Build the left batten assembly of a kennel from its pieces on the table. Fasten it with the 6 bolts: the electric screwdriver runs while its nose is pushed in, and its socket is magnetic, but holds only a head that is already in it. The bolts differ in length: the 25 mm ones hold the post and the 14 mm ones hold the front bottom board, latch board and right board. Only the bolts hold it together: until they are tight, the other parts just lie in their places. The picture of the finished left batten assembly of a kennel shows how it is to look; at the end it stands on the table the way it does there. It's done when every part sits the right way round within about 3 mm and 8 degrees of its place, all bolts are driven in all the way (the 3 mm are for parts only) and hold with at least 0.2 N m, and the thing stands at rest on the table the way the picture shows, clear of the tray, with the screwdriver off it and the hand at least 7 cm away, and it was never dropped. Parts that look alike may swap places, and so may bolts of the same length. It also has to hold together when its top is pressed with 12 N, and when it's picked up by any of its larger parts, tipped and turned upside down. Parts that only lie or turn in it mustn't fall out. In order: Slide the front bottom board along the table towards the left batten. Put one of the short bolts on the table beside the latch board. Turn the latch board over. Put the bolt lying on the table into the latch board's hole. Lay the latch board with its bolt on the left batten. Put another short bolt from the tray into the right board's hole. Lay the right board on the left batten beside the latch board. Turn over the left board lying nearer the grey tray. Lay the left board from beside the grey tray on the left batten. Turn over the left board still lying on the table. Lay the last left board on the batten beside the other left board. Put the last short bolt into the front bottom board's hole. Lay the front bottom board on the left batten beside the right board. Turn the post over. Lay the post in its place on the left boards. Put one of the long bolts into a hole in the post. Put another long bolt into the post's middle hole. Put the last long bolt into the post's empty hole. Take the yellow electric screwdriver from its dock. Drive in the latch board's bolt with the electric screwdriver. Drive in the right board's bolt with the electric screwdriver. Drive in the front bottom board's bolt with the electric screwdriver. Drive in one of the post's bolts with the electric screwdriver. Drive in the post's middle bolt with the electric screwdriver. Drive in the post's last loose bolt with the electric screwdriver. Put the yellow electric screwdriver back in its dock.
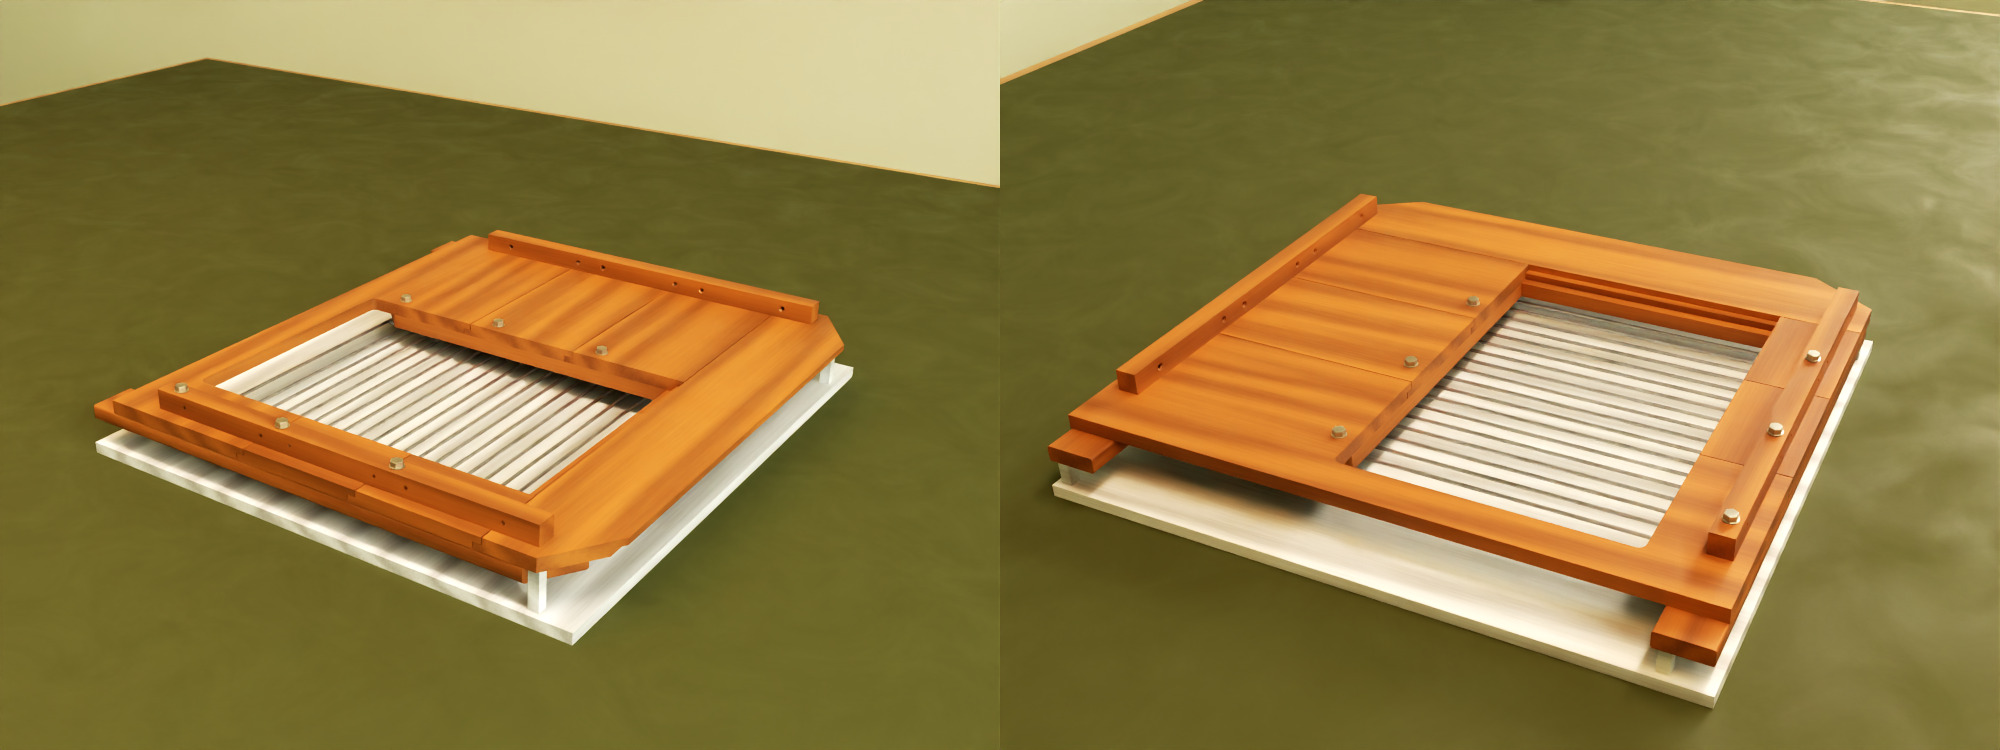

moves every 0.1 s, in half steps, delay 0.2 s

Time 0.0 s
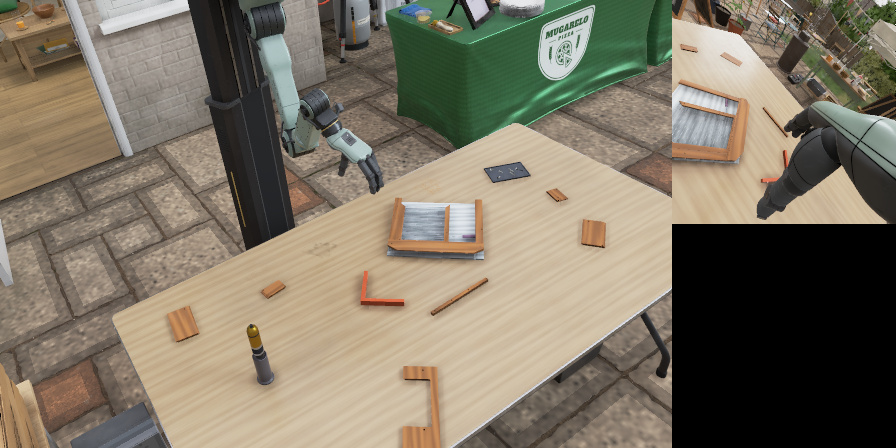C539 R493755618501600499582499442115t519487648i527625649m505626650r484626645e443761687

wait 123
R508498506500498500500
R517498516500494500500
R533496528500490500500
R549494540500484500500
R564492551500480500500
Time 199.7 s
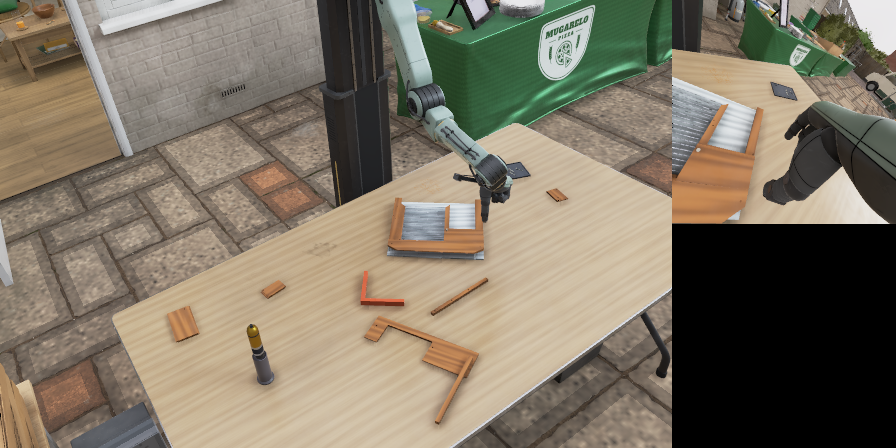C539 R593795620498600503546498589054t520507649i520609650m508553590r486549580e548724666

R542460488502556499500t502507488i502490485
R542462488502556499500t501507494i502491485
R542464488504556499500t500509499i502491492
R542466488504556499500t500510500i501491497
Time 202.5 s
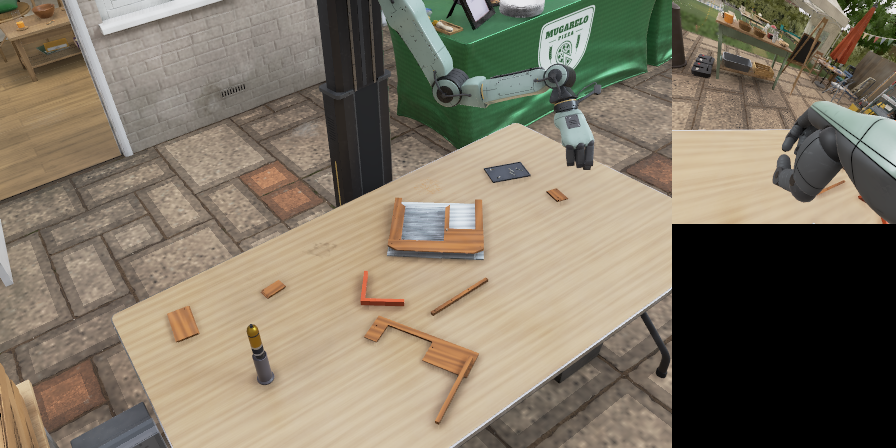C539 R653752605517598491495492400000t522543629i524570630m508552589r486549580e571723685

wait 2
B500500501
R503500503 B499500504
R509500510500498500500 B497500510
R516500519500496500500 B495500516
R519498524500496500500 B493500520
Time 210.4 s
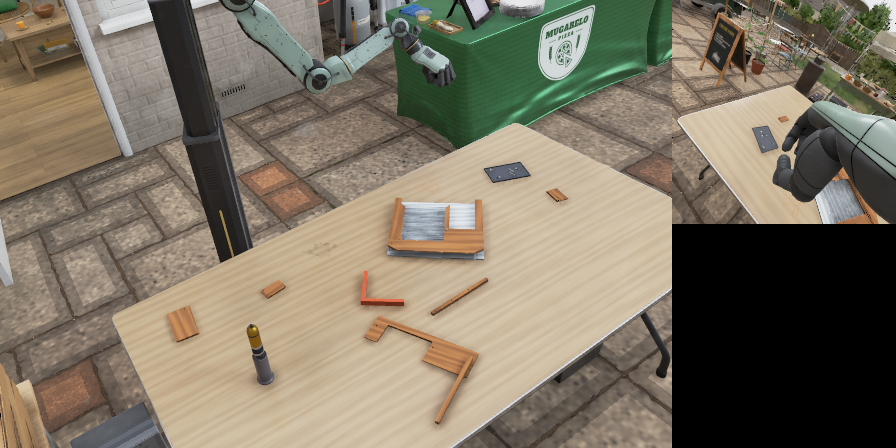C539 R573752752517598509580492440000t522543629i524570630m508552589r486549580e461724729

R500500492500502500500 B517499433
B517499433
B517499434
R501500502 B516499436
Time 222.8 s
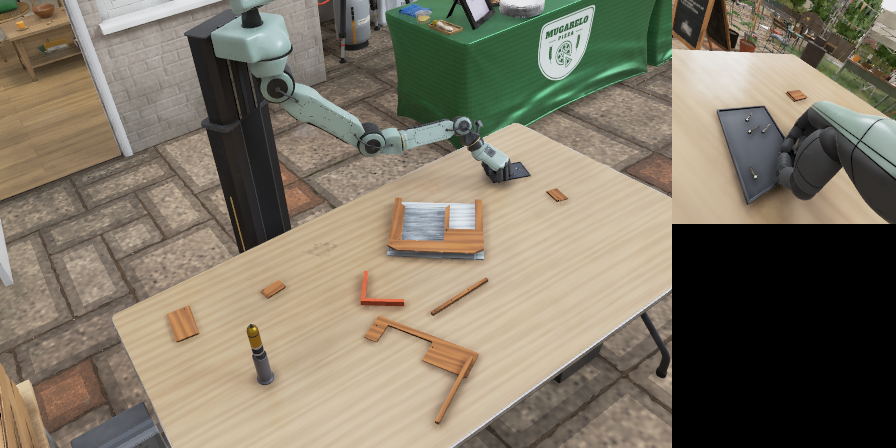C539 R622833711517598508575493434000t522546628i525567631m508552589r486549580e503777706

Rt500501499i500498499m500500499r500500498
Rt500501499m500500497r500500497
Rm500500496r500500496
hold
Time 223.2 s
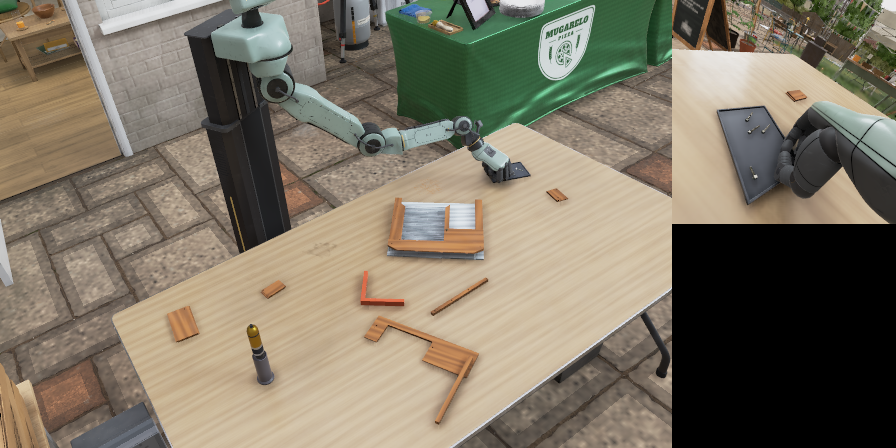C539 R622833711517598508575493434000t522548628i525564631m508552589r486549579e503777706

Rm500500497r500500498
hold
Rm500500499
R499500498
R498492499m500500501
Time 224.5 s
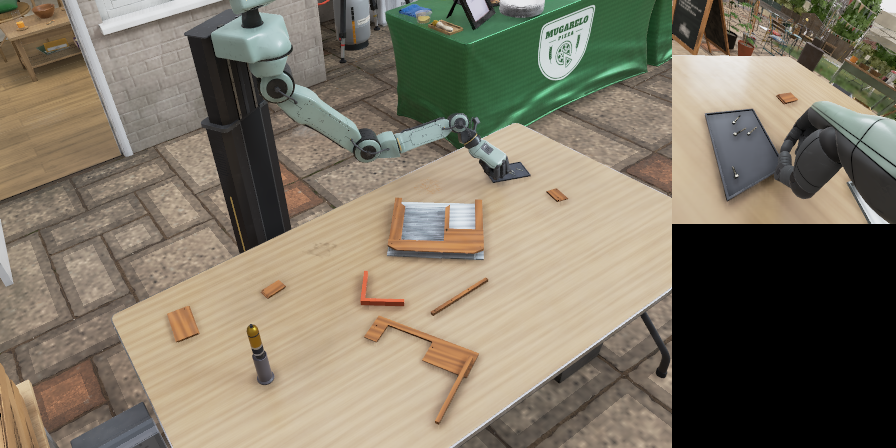C539 R618827706517598508575492434000t522548628i525564631m508552585r486549576e499782703

hold
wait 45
R500498500
R500492500
R500482500
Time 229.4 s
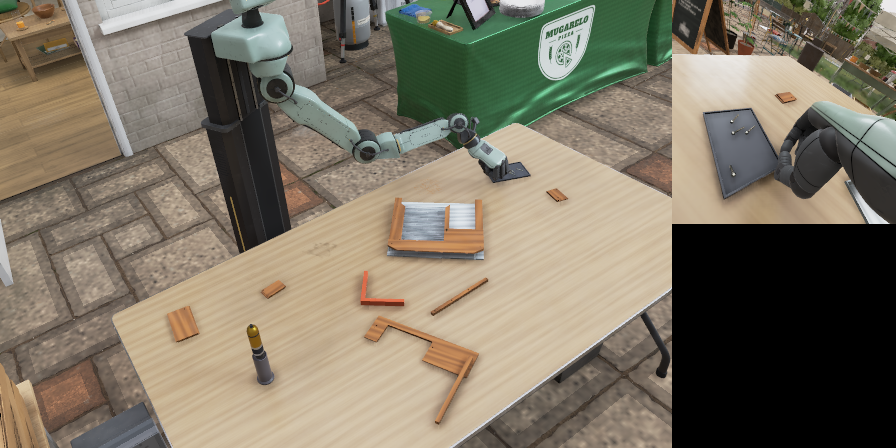C539 R618827706517598508575492434000t522548628i525564631m508552586r486549577e498782703

R499470498
R496460493
R485460477500502500500
R477464461
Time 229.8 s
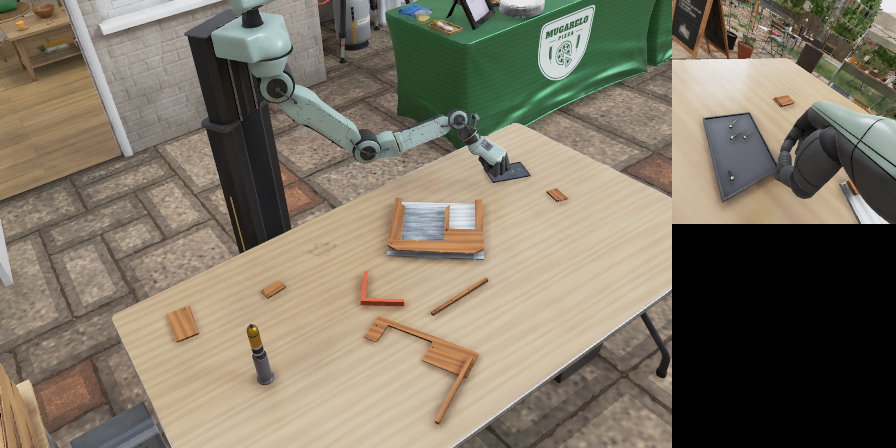C539 R618822706517598508575492434000t522548628i525564631m508552586r486549577e499782703

R467474441501502502500
R457486427501504502500
R450494418501504502500
R447496415501504502500
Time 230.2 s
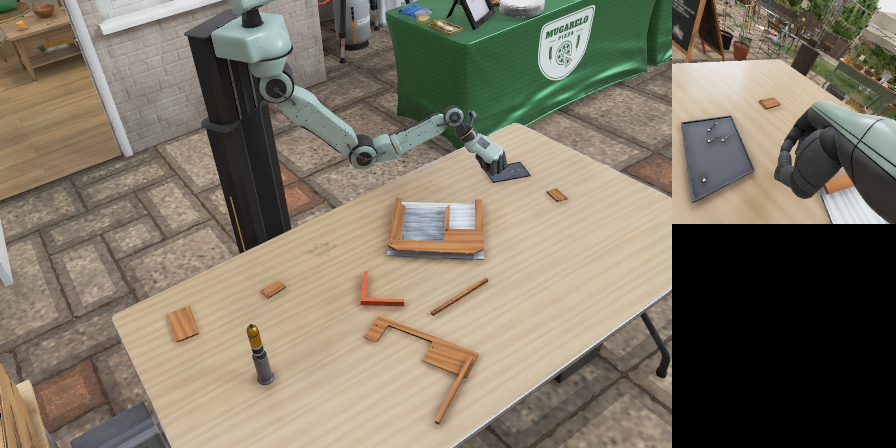C539 R612814695517598508574493433000t522548628i525564631m508552586r486549577e496785700

R447496413500504500500
R447496413499504502500
R447494413499504502500
R447494415501504502500
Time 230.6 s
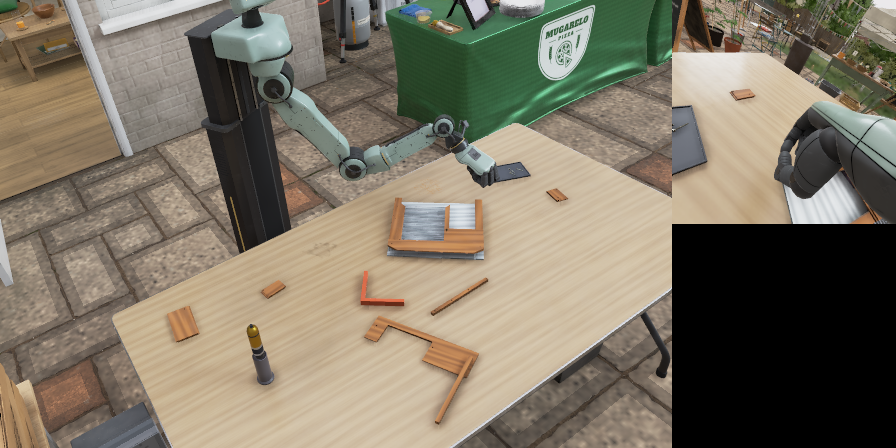C539 R600813676517598508572493431000t522548628i525564631m508552586r486549577e487792692

R443496416501504502500
R442496417500506500500
R438496420
R437496422499504502500
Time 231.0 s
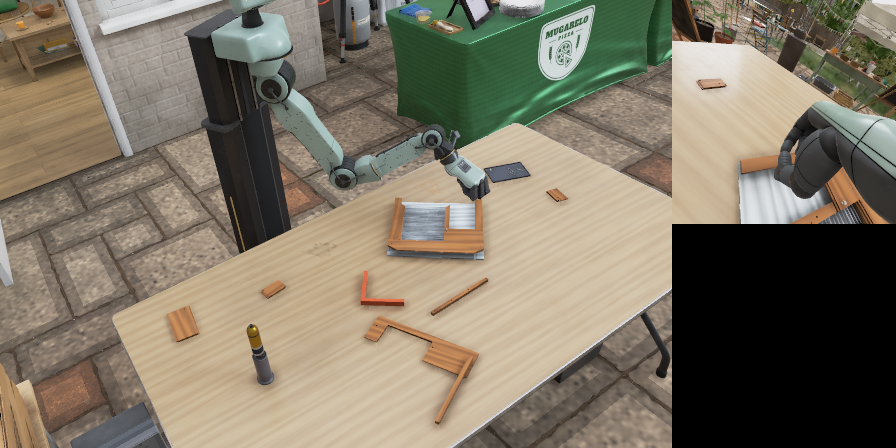C539 R588812657517598507569493428000t522548628i525564631m508552586r486549577e479796685

R435496423499506502500
R433496423501506502500
R433496423501504502500
R435496423501504502500
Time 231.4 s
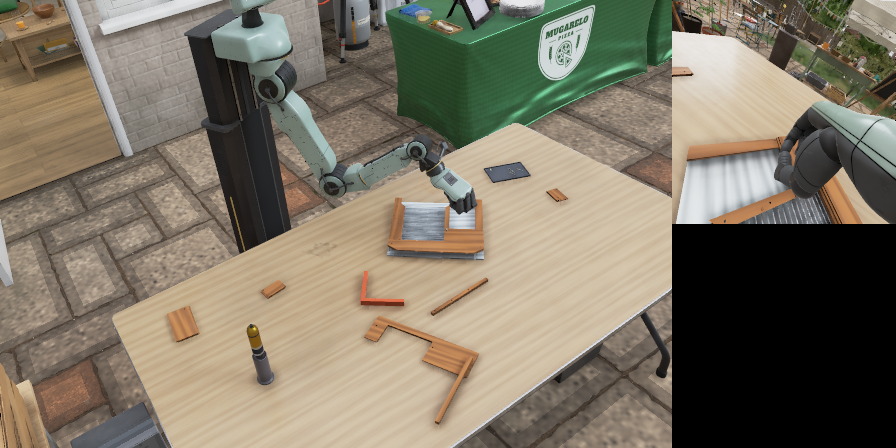C539 R574811639517598506567493426000t522548628i525564631m508552586r486549577e470800679

R435494423501504502500
R433496423499504502500
R430498428499506502500
R425498434
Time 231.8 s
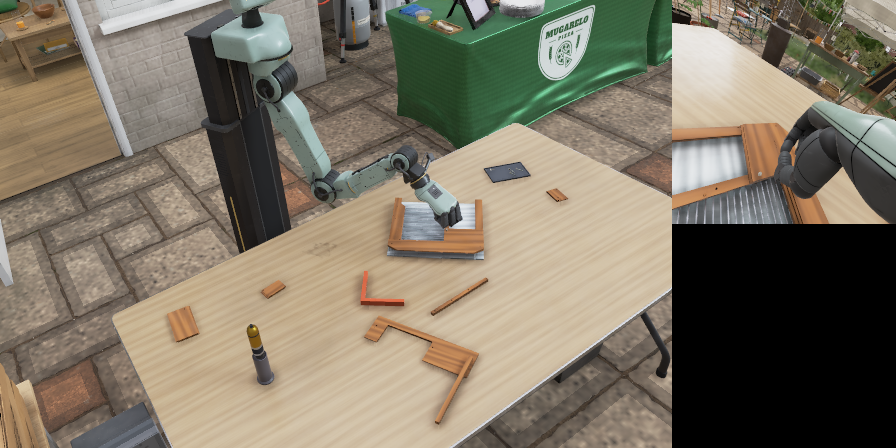C539 R559810622516598507565494424000t522548628i525564631m508552586r486549577e464801674

R421498439500504500500
R417500446500506500500
R413500449501506502500
R412502452501504502500
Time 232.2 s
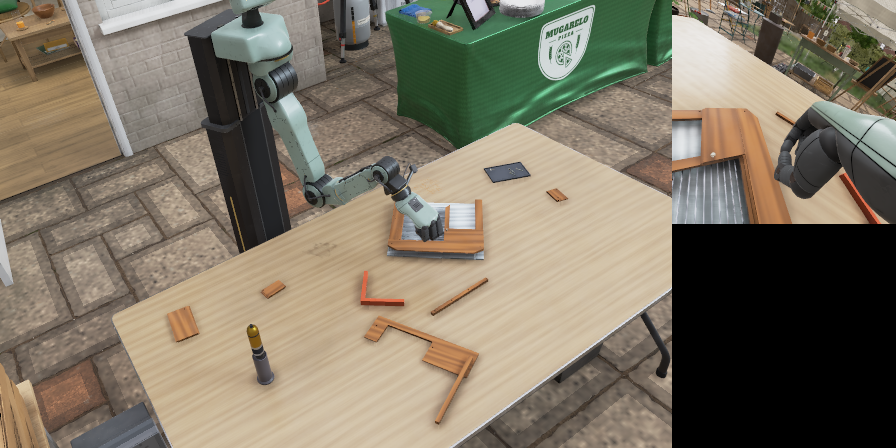C539 R542809607517598506562494422000t522548628i525564631m508552586r486549577e456803671

R412500452499504502500
R409500450499506502500
R409500450501506502500
R410500452501504502500
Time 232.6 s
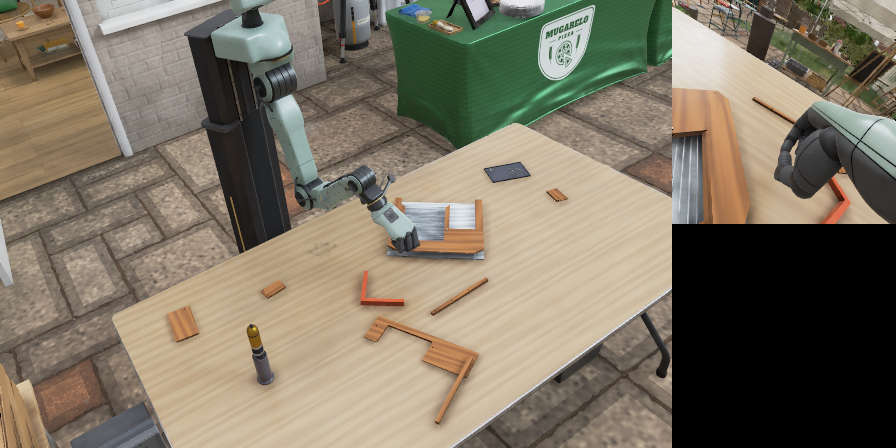C539 R525810597516598506559495420000t522548628i525564631m508552586r486549577e449805670

R410500452501504502500
R410500452501506502500
R412500452
R411502450501504502500
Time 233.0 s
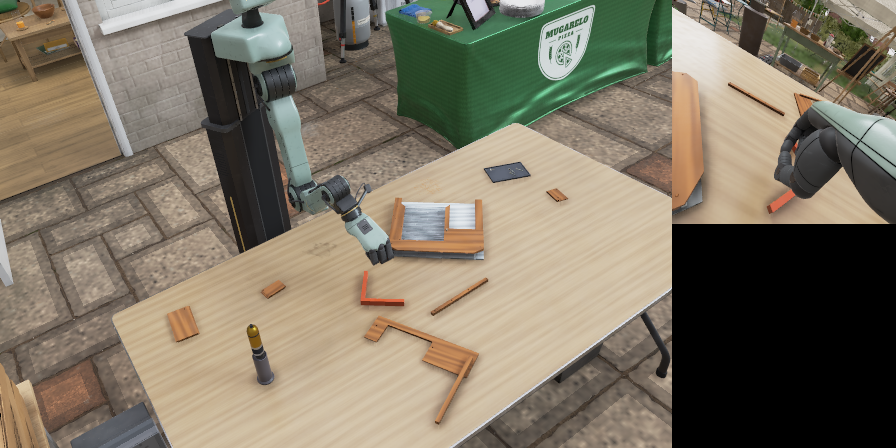C539 R502809585516599505556495417000t522548628i525564631m508552586r486549577e443805668

R411502450501506502500
R412500452499506502500
R411500456499504502500
R411500456501504502500
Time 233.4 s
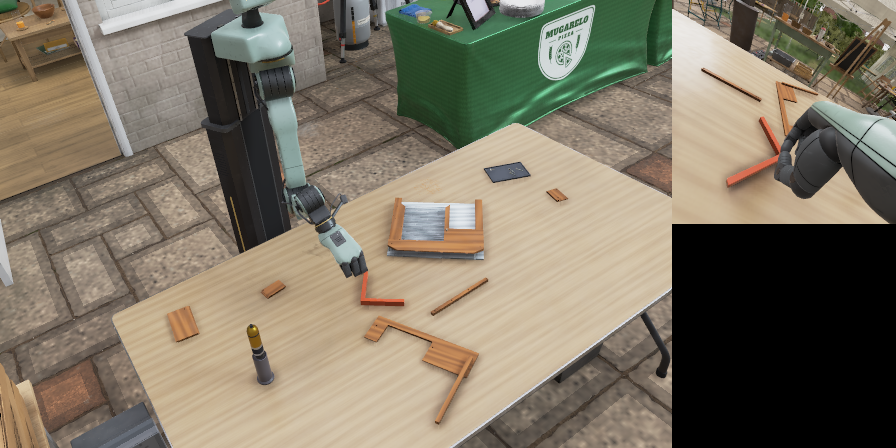C539 R485810575516599505553496416000t522548628i525564631m508552586r486549577e438804664

R412502452501506502500
R411504450501506502500
R410502452501506502500
R409500457
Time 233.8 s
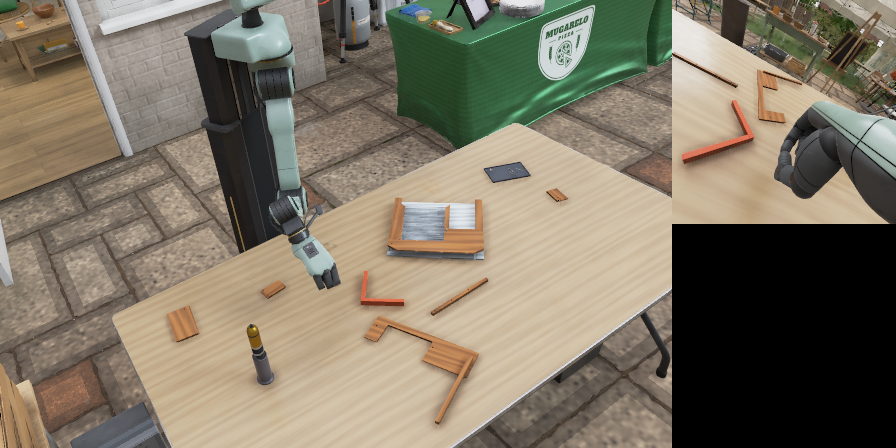C539 R465810565516599505550496414000t522548628i525564631m508552586r486549577e433803658

R409500463499504502500
R407502470499506502500
R404504477501506502500
R401502482501504502500
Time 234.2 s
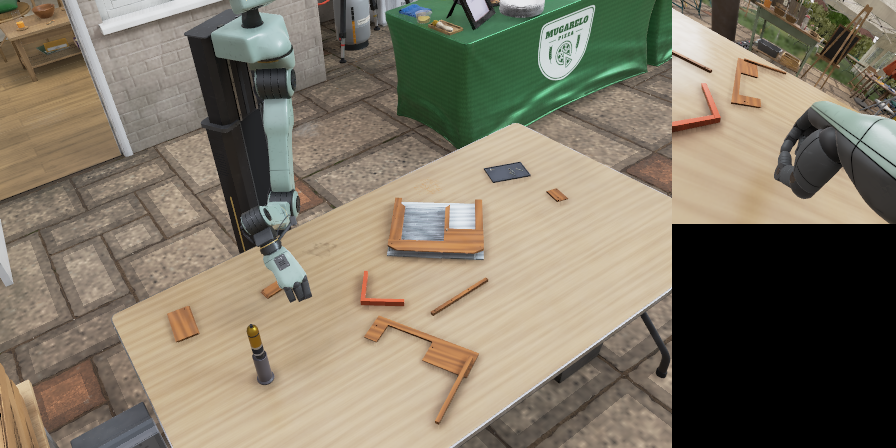C539 R442811554515599505547497412000t522548628i525564631m508552586r486549577e426799650

R401504486501504502500
R399504487501504502500
R399504487499504502500
R401504486499506502500
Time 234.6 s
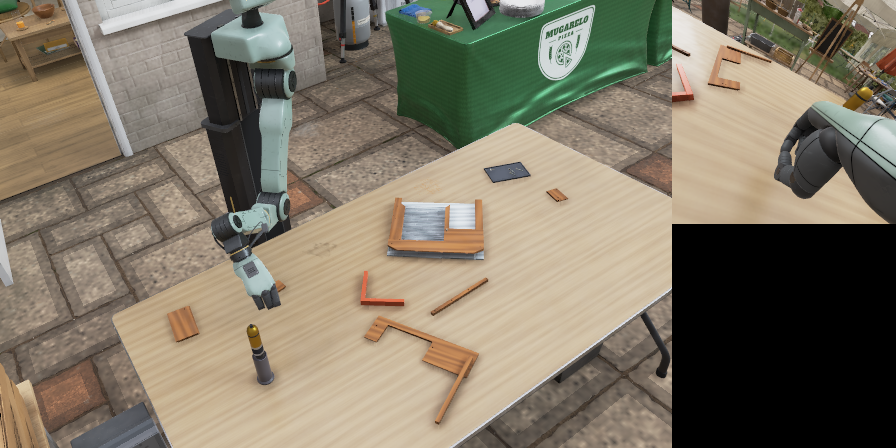C539 R423811550515599505544497410000t522548628i525564631m508552586r486549577e418797646

R401506488501506502500
R400506491501504502500
R400504491501504502500
R400504491501506502500
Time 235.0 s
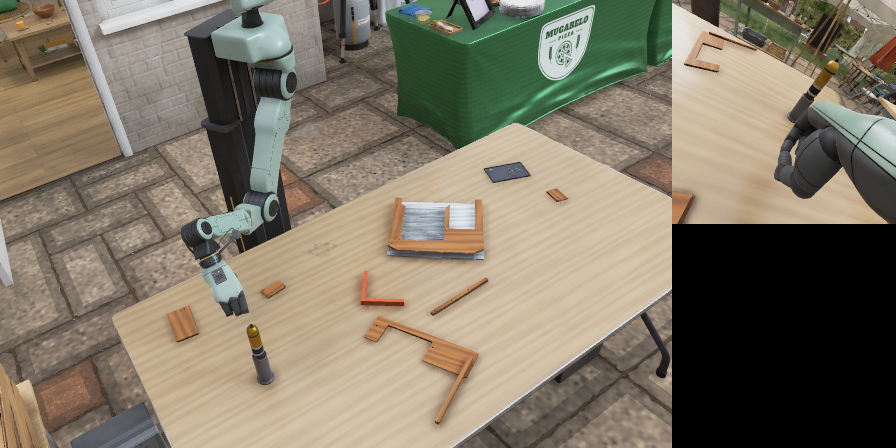C539 R398813546515599504541498409000t522548628i525564631m508552586r486549577e408792642

R398504493
R399504497499504502500
R401506501499504502500
R401506501501504502500
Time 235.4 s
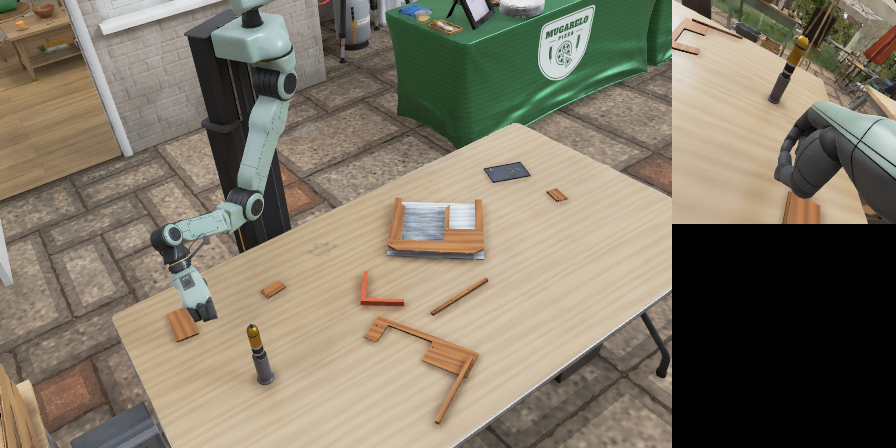C539 R375814544514599504538498408000t522548628i525564631m508552586r486549577e397786637

R401504501501506502500
R399504501
R401506503499504502500
R405504502499504502500
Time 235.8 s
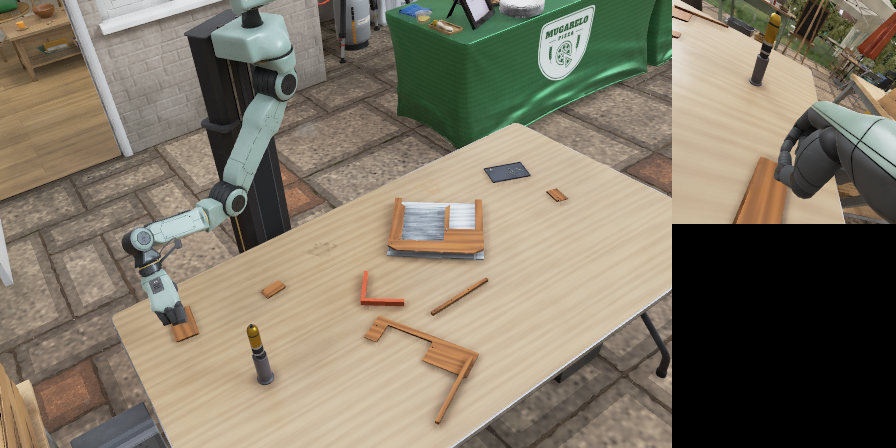C539 R353815544514599504535499406000t522548628i525564631m508552586r486549577e385777634

R418504502501504502500
R430502501501504502500
R446502499
R462500498499502502500
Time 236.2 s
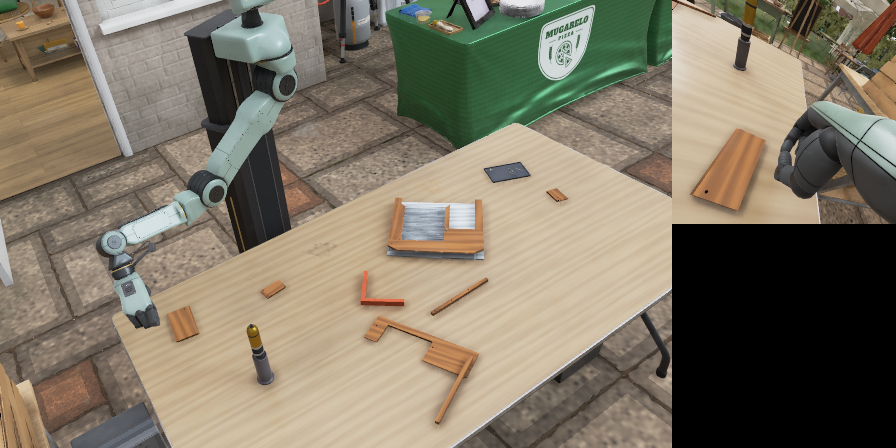C539 R333817545514599504533499406000t522548628i525564631m508552586r486549577e372763631

R477500500
hold
hold
hold
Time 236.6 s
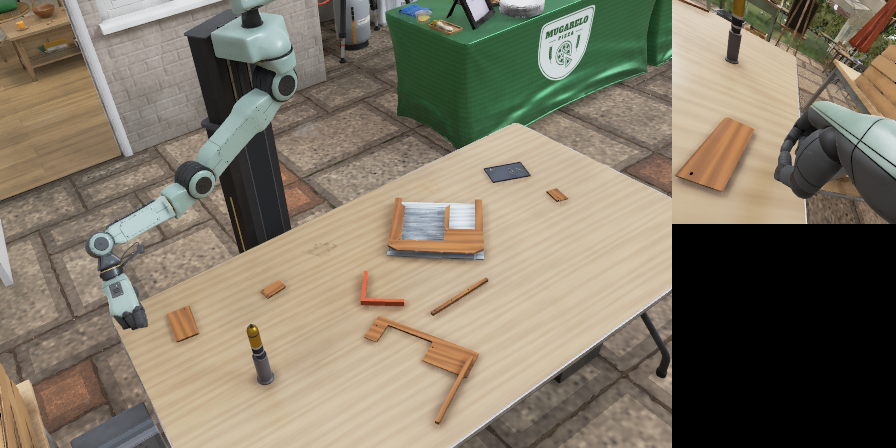C539 R326817544514599504532499405000t522548628i525564631m508552586r486549577e365753629

hold
hold
hold
hold
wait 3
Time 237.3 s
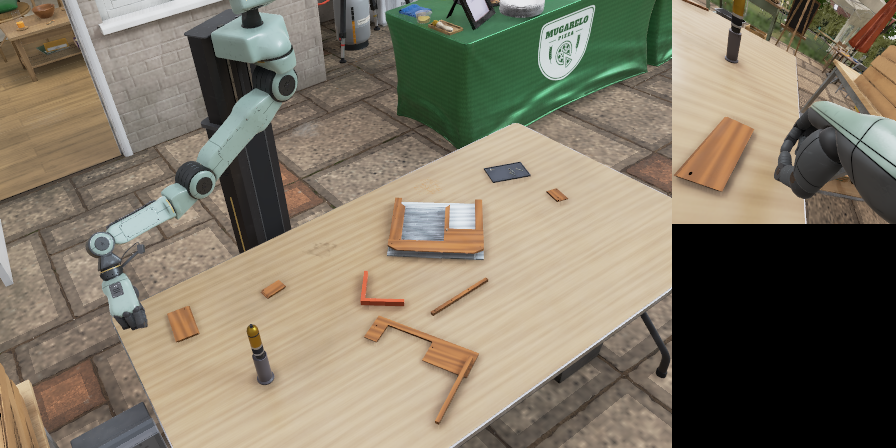C539 R326817544513599504532499405000t522548628i525564631m508552586r486549577e365753629

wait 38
R501498504
R510492514
R518486526
R524482535
R530482539
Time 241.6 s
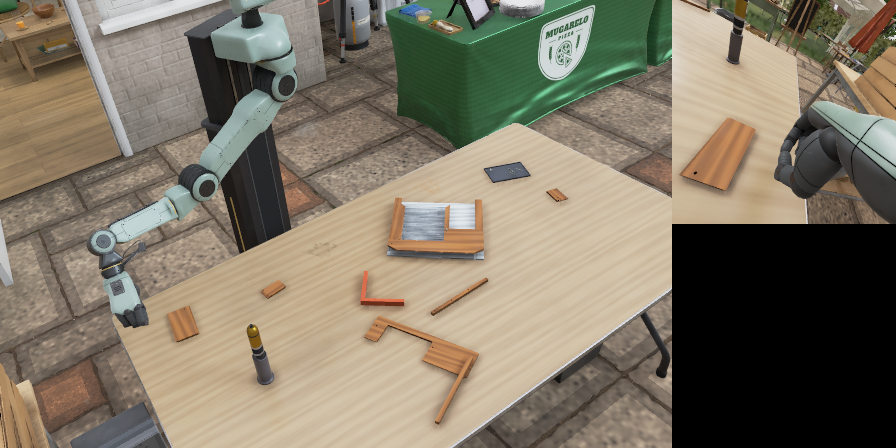C539 R327816546513599503532499405000t522548628i525564631m508552586r486549577e367757630

R533486543
R533488543
R530490541
R524494533
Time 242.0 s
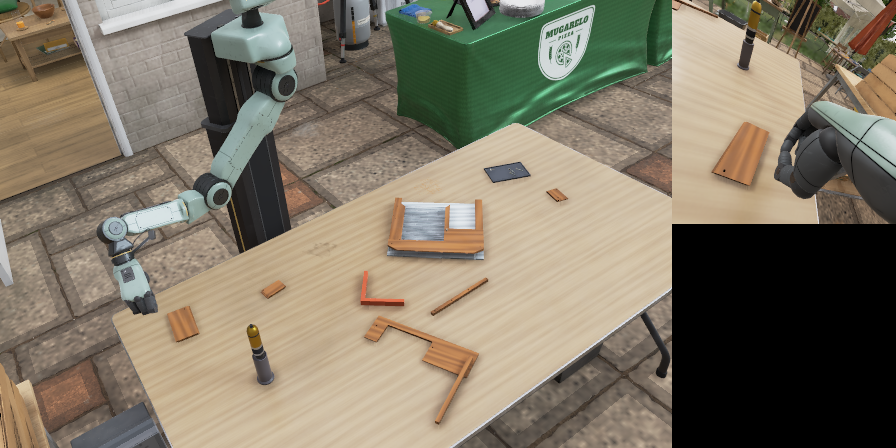C539 R333813554513599503532499405000t522548628i525564631m508552586r486549577e373771637

R511496518
hold
hold
hold
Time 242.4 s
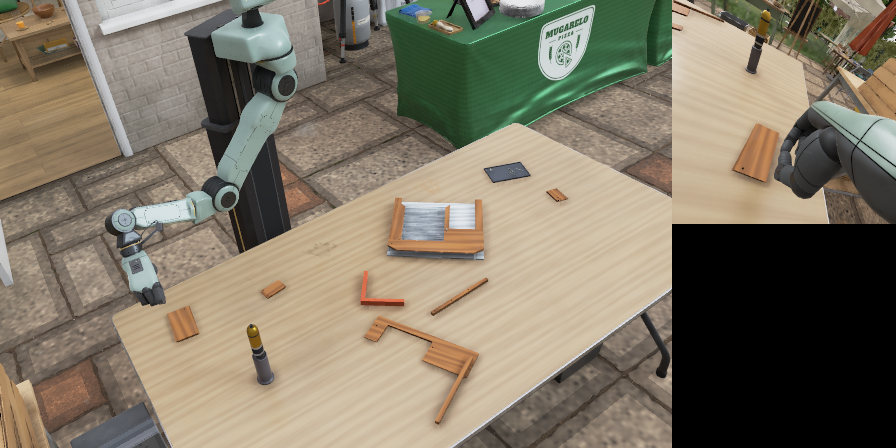C539 R337811561513599503532499405000t522548628i525564631m508552586r486549577e377778642

hold
R501500502
hold
R500500500 B495500500
B484500500
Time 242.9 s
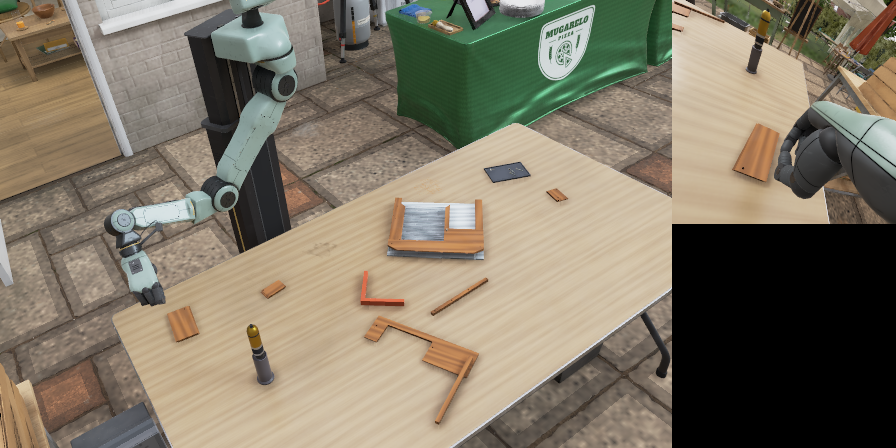C539 R337811561513599503532499405000t522548628i525564631m508552586r486549577e377777642

B470500500
B460500500
B456500500
B460500501
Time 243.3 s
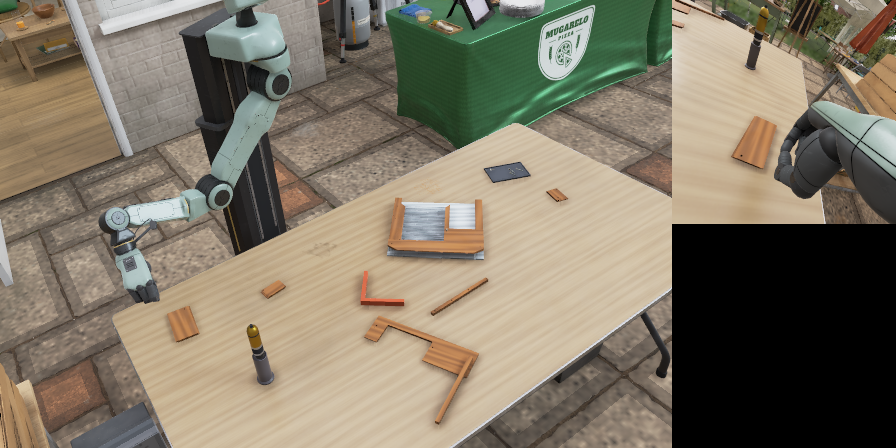C539 R330811565513599504532499405000t522548628i525564631m508552586r486549577e371777646

B470500501
B485500500
hold
hold
